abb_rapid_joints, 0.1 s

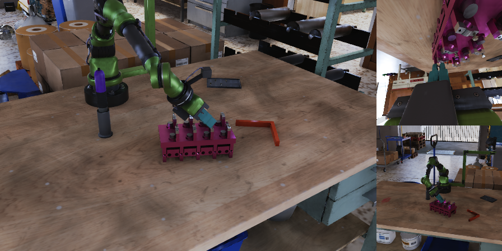R joints 15 49 16 68 10 79 52, 550 91 132, 6 67 -74, -100 5 -3, 6. Camera 1270 -463 631, -72 49 -49, 55 84 2
MoveAbsJ [14.8,48.7,16.2,68.1,10.1,79.5,51.9], vmax, fine, tool0;
g_MoveTo 6.1;

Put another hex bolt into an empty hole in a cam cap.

MoveAbsJ [14.9,48.8,16.2,68.5,10.2,79.0,51.7], vmax, fine, tool0;
g_MoveTo 0.1;
